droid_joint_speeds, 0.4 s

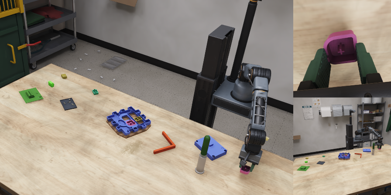R joints 70 59 65 0 57 15, 257 -551 831, 0 0 -100, -100 -8 0, 42. Torso joints 480. Base. Camera 350 -1846 1964, -39 74 -55, 86 51 8

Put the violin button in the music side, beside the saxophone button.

[0.08, -0.20, 0.33, -0.01, -0.11, 1.22, 0.66, 0.000, 0.000, 0.000, 0.000]
